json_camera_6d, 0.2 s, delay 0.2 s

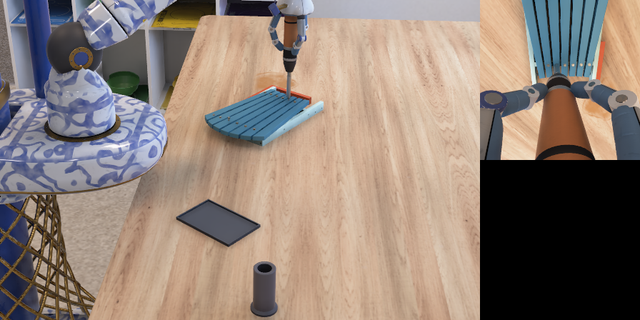R 128 -287 2016, -7 88 48, -36 -47 81, 29, tips 0 -24 146, 21 10 146, -16 11 145. Base. Camera 903, 0 -88 -48
{"arm": {"position": [0.128, -0.287, 2.016], "rotation": [-0.931, 0.117, -0.347, -0.360, -0.468, 0.807], "gripper": 0.029, "thumb": [0.000, -0.024, 0.146], "index": [0.021, 0.010, 0.146], "middle": [-0.016, 0.011, 0.145]}, "base": [0.000, 0.000, 0.000]}

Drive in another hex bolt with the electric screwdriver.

{"arm": {"position": [0.128, -0.287, 2.017], "rotation": [-0.931, 0.117, -0.347, -0.360, -0.468, 0.807], "gripper": 0.014, "thumb": [0.000, -0.004, 0.136], "index": [-0.006, -0.006, 0.129], "middle": [0.007, -0.005, 0.129]}, "base": [0.000, 0.000, 0.000]}
